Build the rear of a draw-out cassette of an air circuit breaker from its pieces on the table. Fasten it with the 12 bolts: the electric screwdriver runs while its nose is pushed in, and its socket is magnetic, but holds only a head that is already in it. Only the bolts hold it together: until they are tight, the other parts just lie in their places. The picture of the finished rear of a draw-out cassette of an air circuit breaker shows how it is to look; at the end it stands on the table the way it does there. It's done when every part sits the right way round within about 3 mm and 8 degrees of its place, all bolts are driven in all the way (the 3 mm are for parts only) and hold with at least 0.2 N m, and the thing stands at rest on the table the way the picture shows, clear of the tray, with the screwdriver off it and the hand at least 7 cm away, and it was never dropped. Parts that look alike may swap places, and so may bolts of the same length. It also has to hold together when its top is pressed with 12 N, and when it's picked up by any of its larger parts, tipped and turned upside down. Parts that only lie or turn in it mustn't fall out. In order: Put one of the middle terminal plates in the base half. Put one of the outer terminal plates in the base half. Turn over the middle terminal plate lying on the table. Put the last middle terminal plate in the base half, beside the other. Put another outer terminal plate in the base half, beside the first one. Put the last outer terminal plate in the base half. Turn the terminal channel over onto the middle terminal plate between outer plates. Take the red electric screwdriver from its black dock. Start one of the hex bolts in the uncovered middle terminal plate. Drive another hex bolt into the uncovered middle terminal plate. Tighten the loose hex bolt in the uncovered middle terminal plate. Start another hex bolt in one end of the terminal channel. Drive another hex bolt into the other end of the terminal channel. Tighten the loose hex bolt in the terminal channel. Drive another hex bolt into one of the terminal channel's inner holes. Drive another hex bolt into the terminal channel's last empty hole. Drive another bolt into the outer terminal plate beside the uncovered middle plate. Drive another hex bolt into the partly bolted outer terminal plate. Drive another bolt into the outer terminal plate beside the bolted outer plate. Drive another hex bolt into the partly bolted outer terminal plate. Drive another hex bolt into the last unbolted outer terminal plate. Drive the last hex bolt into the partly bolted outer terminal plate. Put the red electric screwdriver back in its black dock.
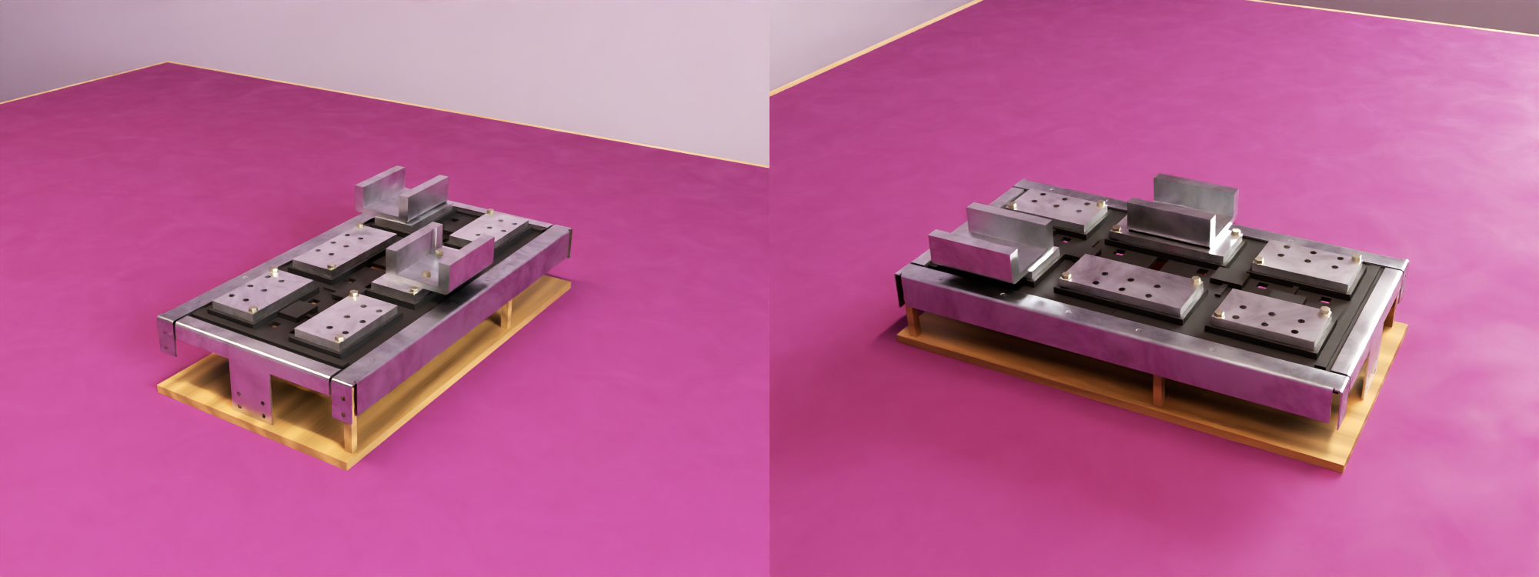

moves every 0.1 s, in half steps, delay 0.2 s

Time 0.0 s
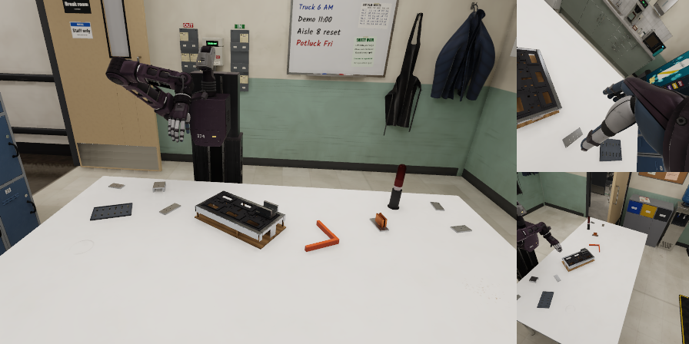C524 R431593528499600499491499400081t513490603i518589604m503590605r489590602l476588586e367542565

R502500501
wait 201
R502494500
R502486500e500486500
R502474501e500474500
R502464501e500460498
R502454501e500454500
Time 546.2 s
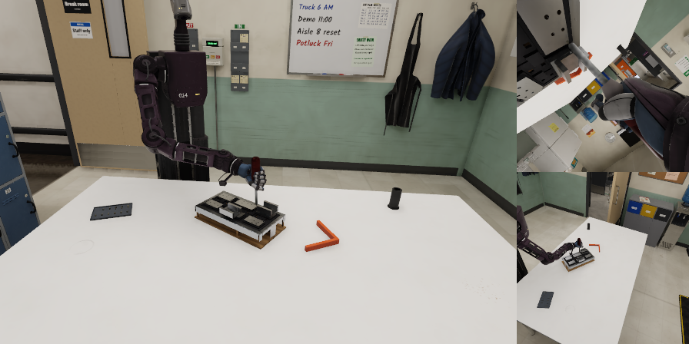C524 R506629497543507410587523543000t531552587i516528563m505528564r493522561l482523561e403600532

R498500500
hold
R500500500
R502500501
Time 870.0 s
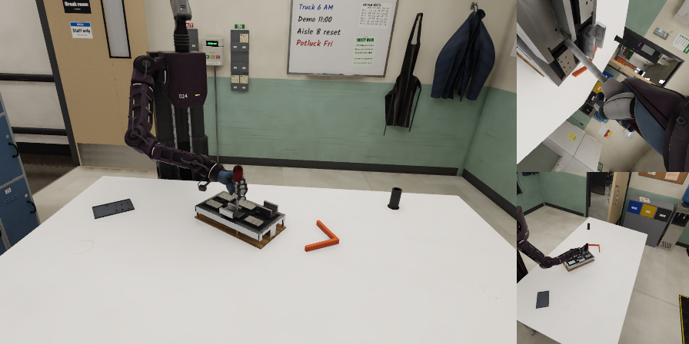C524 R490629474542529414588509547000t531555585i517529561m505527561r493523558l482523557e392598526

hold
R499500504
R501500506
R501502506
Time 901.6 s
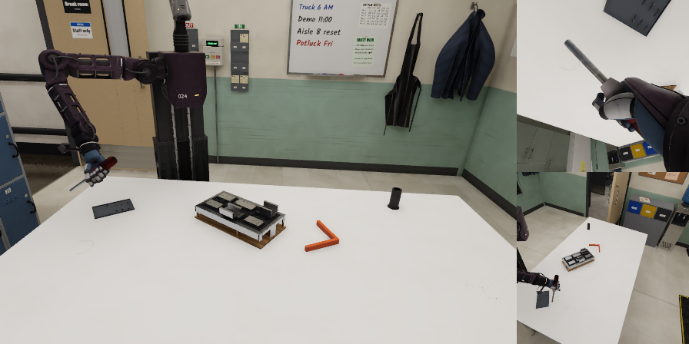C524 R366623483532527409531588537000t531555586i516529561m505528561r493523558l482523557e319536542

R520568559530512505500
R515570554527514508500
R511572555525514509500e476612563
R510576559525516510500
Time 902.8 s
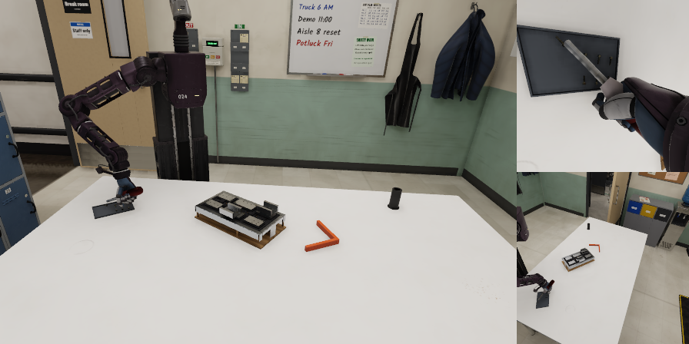C524 R371664513503566425533570563000t531555586i516529561m504528561r493523558l482523557e320577556

R502500501
hold
hold
hold
hold
Rm500509486
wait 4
Rt498504498
hold
Rr498513490
hold
hold
hold
Rt498504497
hold
hold
hold
Ri501509484m501509486
Rr498513489
hold
hold
hold
Rt498503499m500509486
Rl500512480
hold
hold
Ri502509484m499509486
R503504495502502500500
R502508491r499513489l499511479
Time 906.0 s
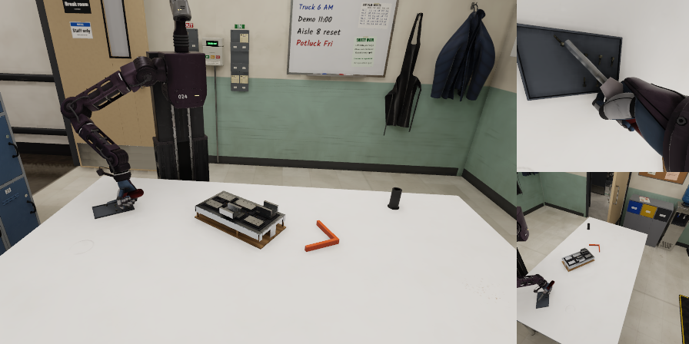C524 R371666513503566425533570563000t530555586i516529561m505528561r493523558l483523557e321579557

R502508491501502498500
R499502496l498511480
R498500500500500498500
R499500502500500498500
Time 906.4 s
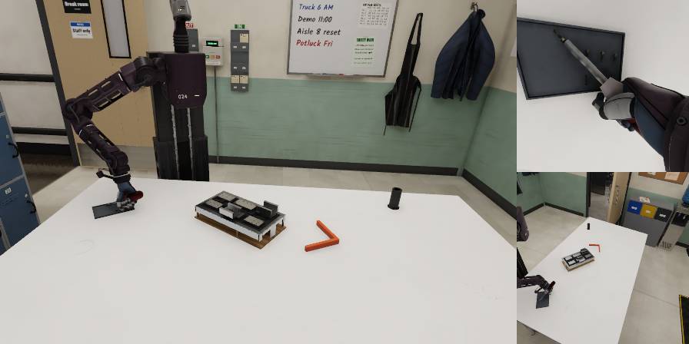C524 R372668512503566425535570563000t530555586i516529561m504528561r493523558l483523557e322581557

R499498502500500498500
R499498504500498498500
R501498512500488498500
R503498522500476498500r498513489
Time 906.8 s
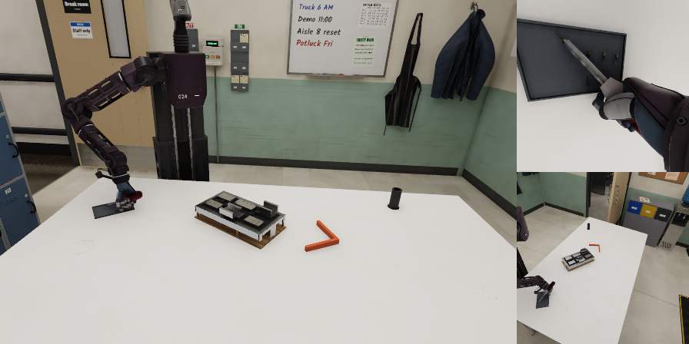C524 R371668512504566425535570563000t530555586i516529561m504528561r493523558l482523557e321580557

R505498528500470498500m500509486
R503500530501468498500
R503500530501468498500
R501498529500468498500
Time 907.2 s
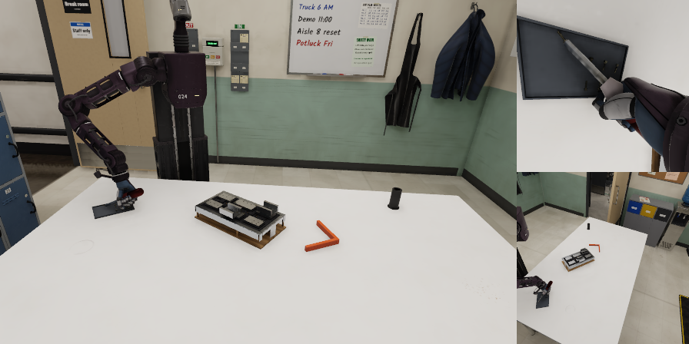C524 R371668516516565426525570567000t530555586i516529561m504528561r493523558l482523557e320577556

R497496530500468498500
R495496530501470498500
R498496519501482498500
hold
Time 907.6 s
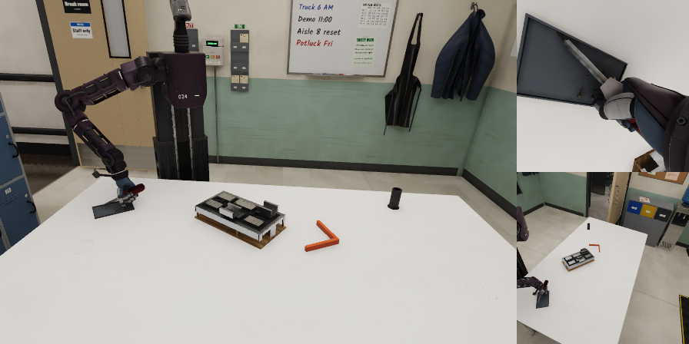C524 R371667522533565432510569571000t530555586i516529561m504528561r493523558l482523557e319572553

R502498501500498500500t498503498
hold
hold
hold
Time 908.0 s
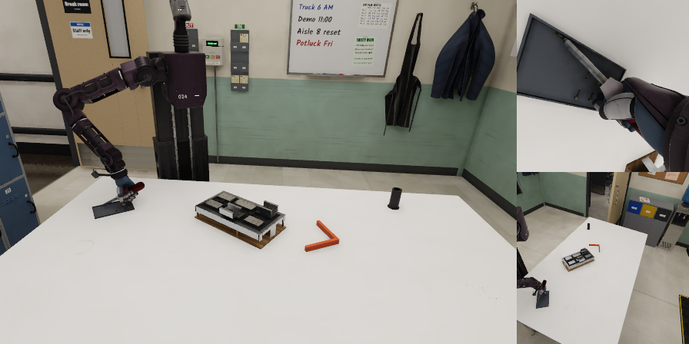C524 R371667524537565434506569572000t530555585i516529561m504528561r493523558l482523557e318570552

Rm501509486
hold
hold
hold
hold
hold
Rm500509486
hold
Rr498513490
Rt498504498m499509486
hold
hold
hold
hold
Rr498513489
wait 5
Rm500509486
hold
R503496503
R503494505
hold
R501496506500496500500
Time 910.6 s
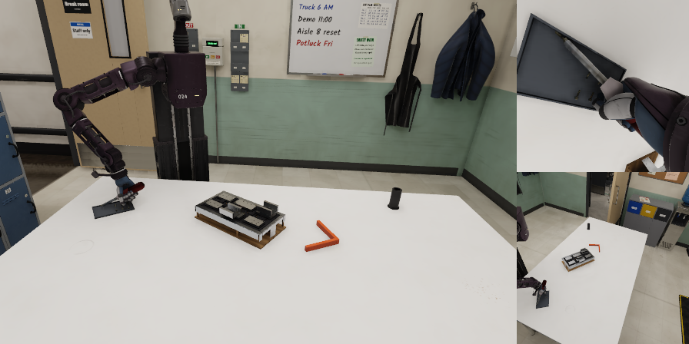C524 R371667524537565434506569572000t530555585i516529561m504528561r493523558l482523557e318570552

R502498510500492500500
R502500510502492500500
R503502505m501509486
R502502500
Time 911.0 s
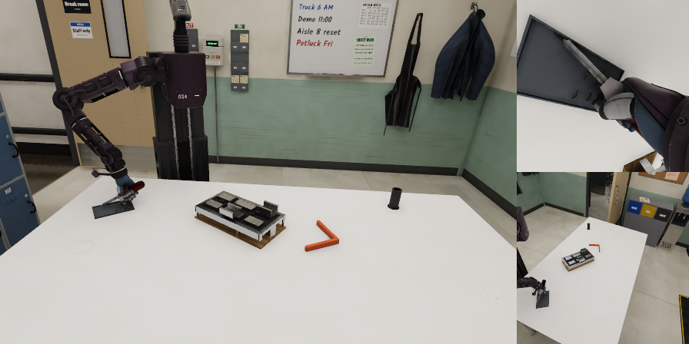C524 R371667525539565435504570572000t530555585i516529561m504528561r493523558l482523557e318569552

R500502500
R498502500
R496502499500498500500
R495500497
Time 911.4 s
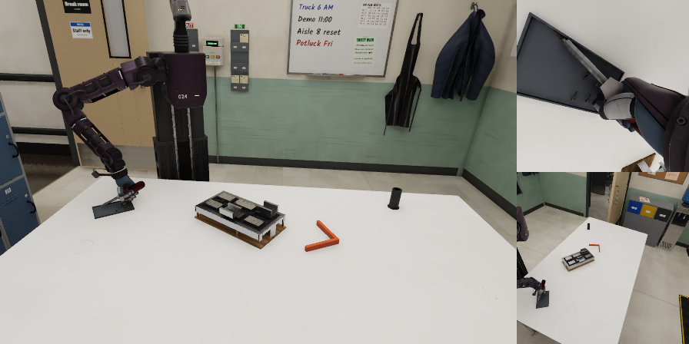C524 R371667526540565436503569572000t530555585i516529561m505528561r493523558l482523557e318569552

R495500495500500498500m500509487r499513489
R494500493500502498500
R494500493
R494500493501502498500
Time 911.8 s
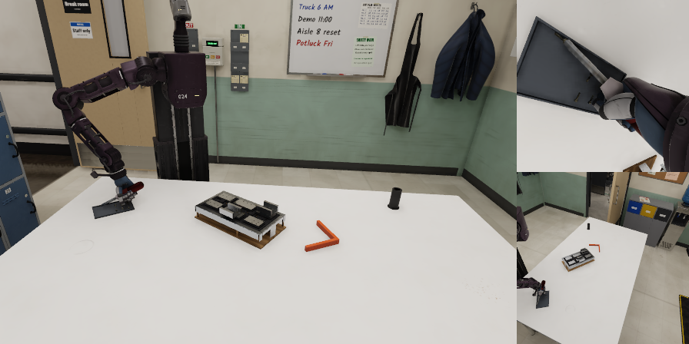C524 R370668525540565436502569572000t530555585i516529561m505528561r493523558l482523557e318569551

R492500494501502498500m499509486
R492500494
R494498493500502498500
R497498495r498513489
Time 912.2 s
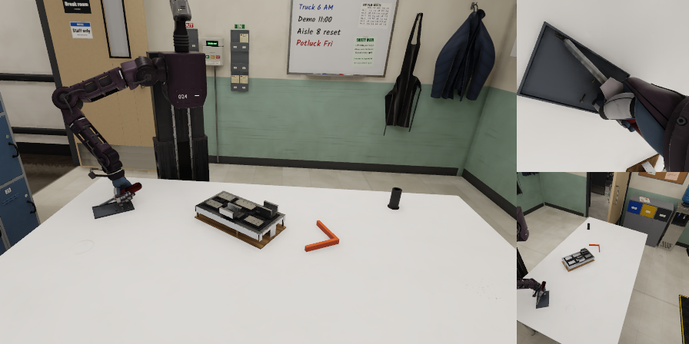C524 R368668523539566435503569572000t530555585i516529561m505528561r493523558l482523557e318568550

hold
Rl499511479
hold
hold
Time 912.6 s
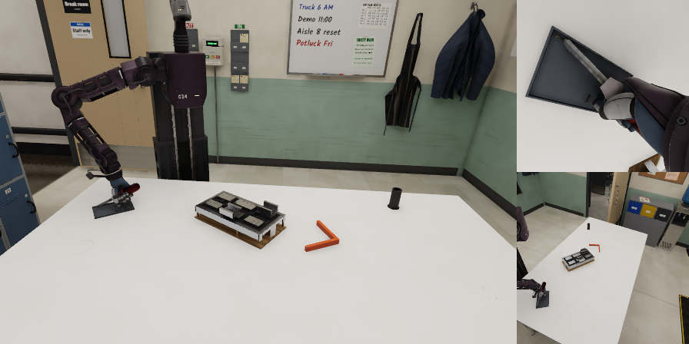C524 R367668522538566435504569572000t530555585i516529561m504528561r493523558l482523557e318567550

hold
hold
hold
hold
Rm500509487
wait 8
Ri502510485
Rm501509486
R503496503
R505494503t499505497
R505494503
R505492503
R503494514501490498500m500509486
R502498526502476500500t498504498l499511480
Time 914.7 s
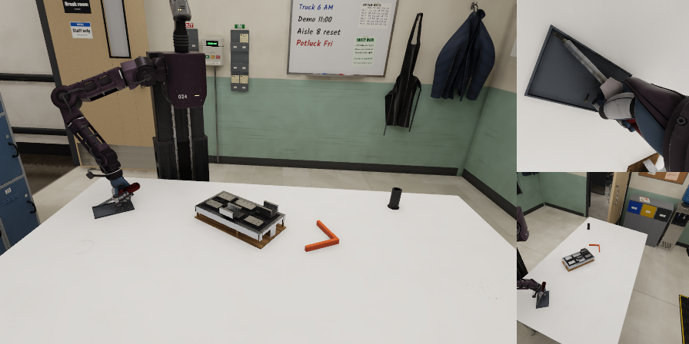C524 R367667522538565435504569572000t531555585i517529561m505528561r493523558l482523557e318567550

R499498531502466500500
R500498533502464501500i502509484m499509486
R499496523502474501500
hold
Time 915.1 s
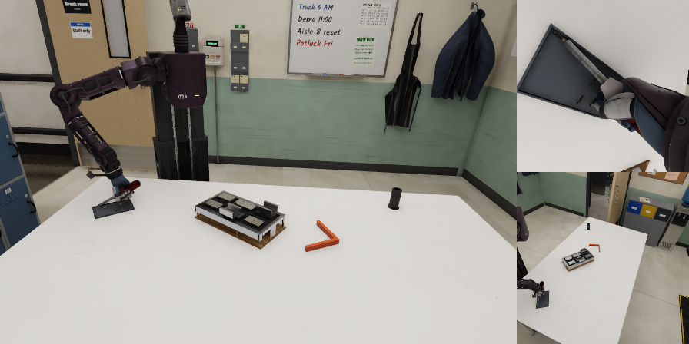C524 R367667526548565441495569572000t531555585i517529561m505528561r493523558l482523557e318565549

hold
R502498501500500500500t498503498
hold
hold
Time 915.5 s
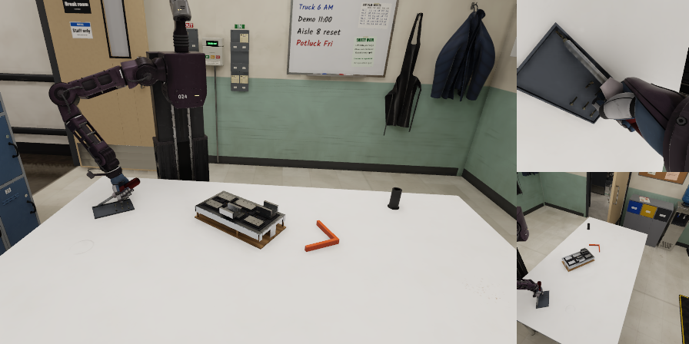C524 R367667529554566447486568572000t531555585i517529561m504528561r493523558l482523557e318564547

Rr498513490
hold
hold
Rt497503499
hold
hold
Ri501509484
Rm500509486
Rr498513489
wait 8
Ri502509483
hold
hold
Rt498504498
hold
hold
Rm501509486l498511480
R500500502503498503500t498504497
R499502502505498503500
R499500502
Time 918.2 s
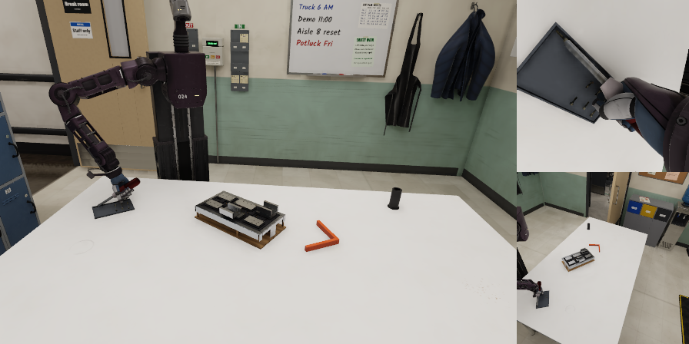C524 R367667529554566447486569571000t530555586i516529561m505528561r493523558l482523557e318564547

R496500501500500500500l499511480
Rm500509486
R498500499496502501500
R498500499494504501500
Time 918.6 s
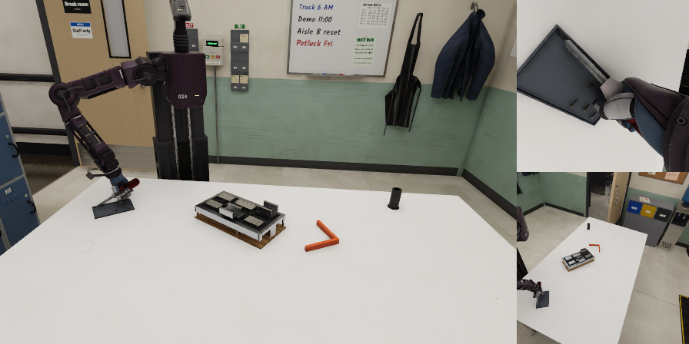C524 R366667529554567449485567572000t530555585i516529561m505528561r493523558l482523557e318564547

R498502500494502501500
R500502502496500501500m499509486
R502502501496502499500
R502498500493504496500
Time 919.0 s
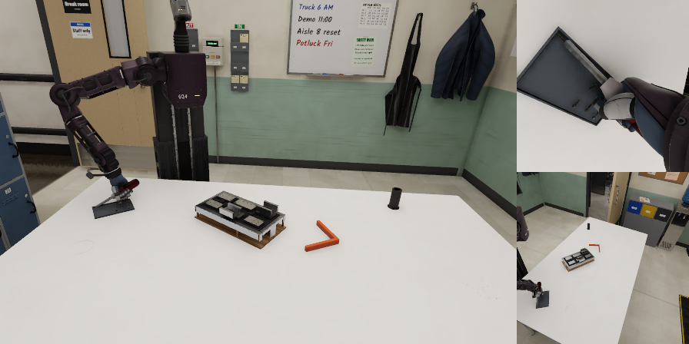C524 R366668529553565445486570570000t530555585i516529561m505528561r493523558l482523557e318564548

R502496500488506495500
R500500500489504496500r499513489
R500502500491504498500
R498500499493504497500t498503499l499511479
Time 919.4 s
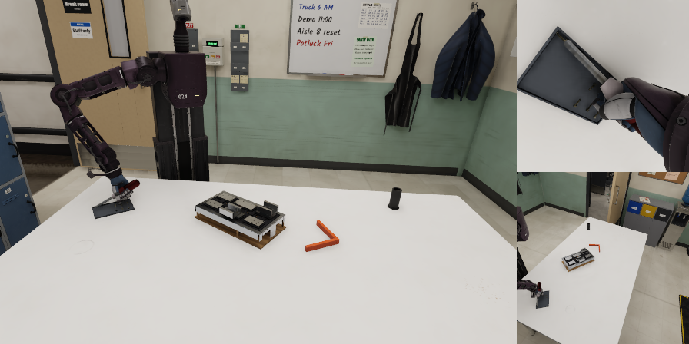C524 R366668528552561440489574567000t530555585i516529561m504528561r493523558l482523557e317565551

R498498499495502497500
R500498500
R504500499497502497500
R504500499491504496500
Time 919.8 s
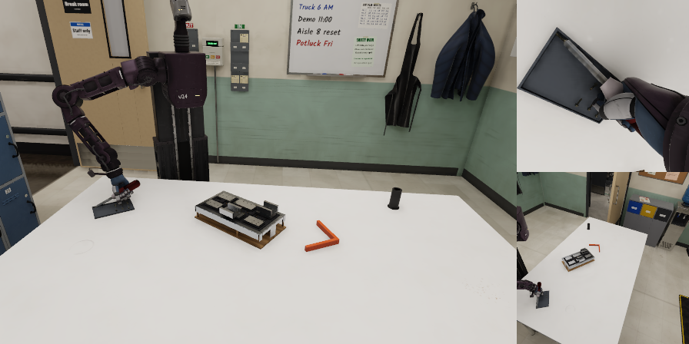C524 R366667528551558436491577563000t530555586i516529561m504528561r493523558l482523557e316567555

R502500500487506497500m500509487
R500502498487504499500
R500500498491504498500t499504498
R500500498493504497500
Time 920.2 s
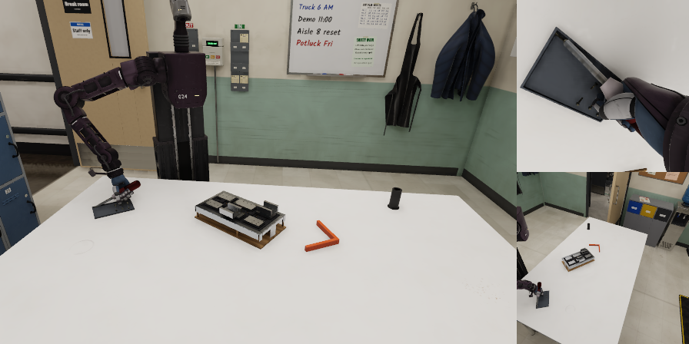C524 R366667527549553431493581558000t530554586i516529561m504528561r493523558l482523557e315569560

R500500498495502497500
Rt498504497l500511479
R502500500497502497500
R502500500491504496500
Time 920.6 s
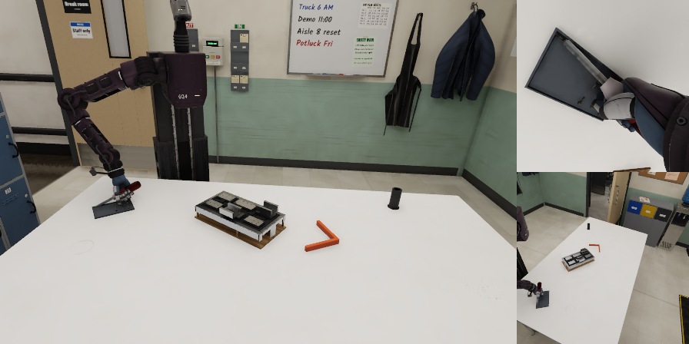C524 R366667527548549427495584554000t531554586i516529561m504528561r493523558l482523557e315572565

R502500500487506497500m501509486
R500502500487504497500
R500502498491504498500r498513489
R498500499493504497500
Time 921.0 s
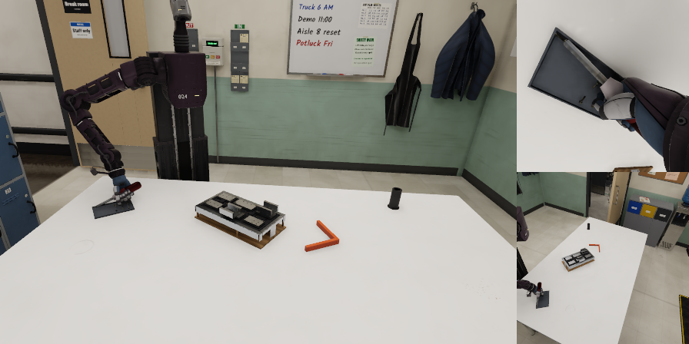C524 R366667526546544423497587549000t531555585i516529561m505528561r493523558l483523557e315574570

R498500499495504497500l499511479
R500500500m500509487
R502500501497502497500
R502498500492502494500l499511480
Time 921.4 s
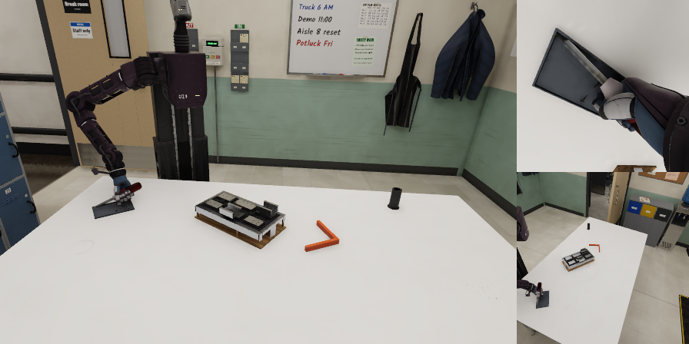C524 R366667526545540420498590543000t531555585i516529561m505528561r493523558l483523557e316577576

R500498500488504493500
R500502498488504495500m499509486
R500502498491504498500
R498500499493504497500
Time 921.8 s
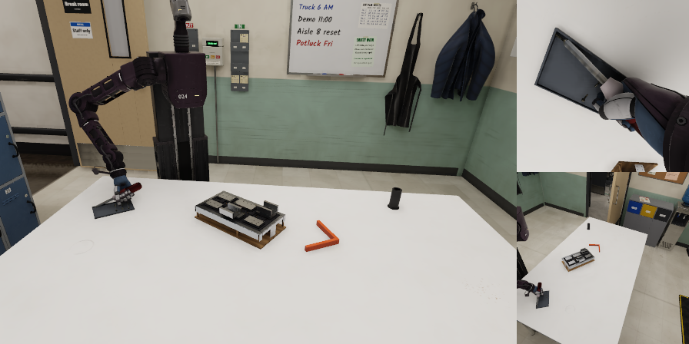C524 R366667526544534417501592538000t531555585i516529561m505528561r493523558l483523557e316579581

R497500497495504495500l498511480
R498500499494502493500
R498500499495502495500
Ri502509484
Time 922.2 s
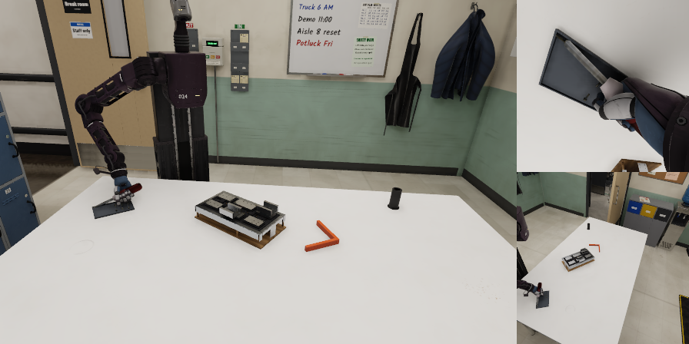C524 R366666525542529414502594533000t531555585i516529561m504528561r493523558l482523557e318582587

hold
Rl499511480
hold
Re481472430
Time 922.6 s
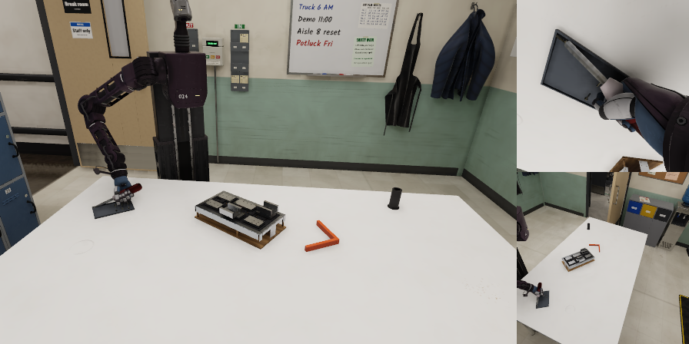C524 R365666525541526413504595530000t531555585i516529561m504528561r493523558l482523557e319583590

Rm500509487
hold
R498500500501500496500t498504498
R500500500
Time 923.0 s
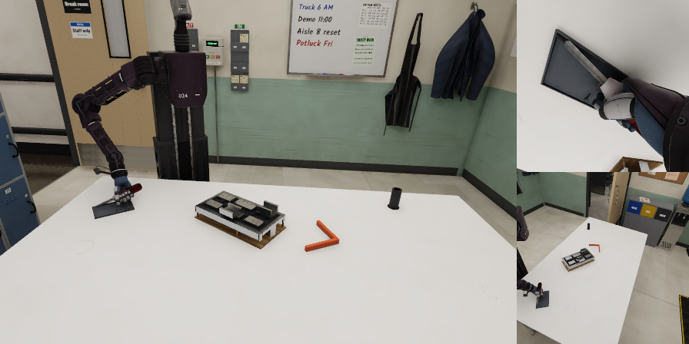C524 R365666525541526413503595530000t531555585i516529561m504528561r493523558l482523557e317580583

hold
Rm501509486
hold
hold
hold
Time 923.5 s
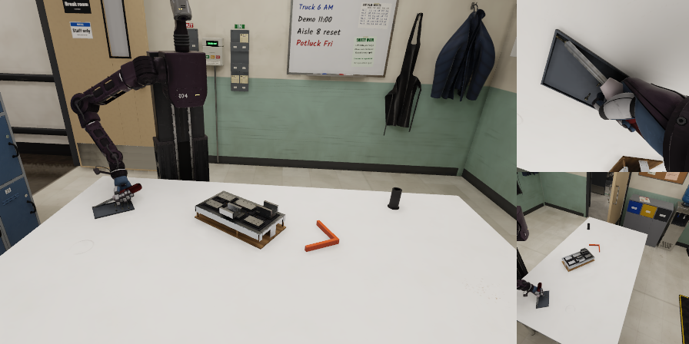C524 R365666525541526413504595530000t531555585i516529561m505528561r493523558l482523557e317579581

Rl500511479
hold
R500498500
R502492500m500509487
R504486499t497505498
R506478499
R509474496
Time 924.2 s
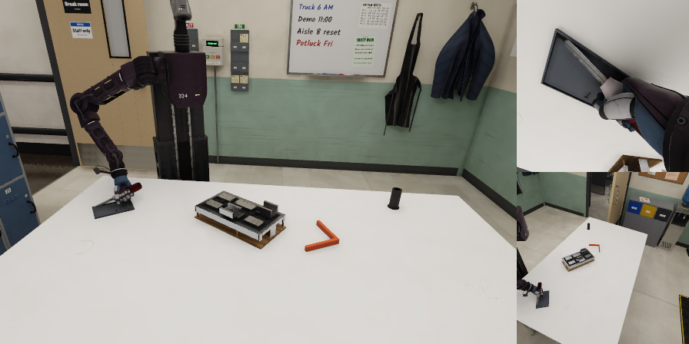C524 R366665525541526413505595530000t531555585i517529561m505528561r493523558l483523557e317579581

R513474495m499509486
R510482498l499511480
hold
R504496499
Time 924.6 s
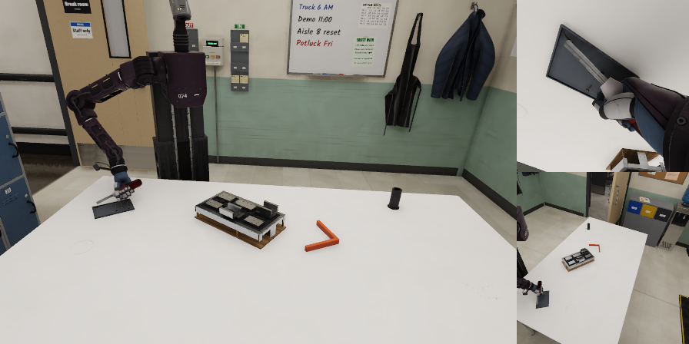C524 R367661525542526413505595530000t530555586i517529561m505528561r493523558l483523557e315575579

Rr498513489
Rt498505497
Rl498511480
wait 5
Rt498505496
hold
Rm500509486
hold
Rt498504498
Rl499511480
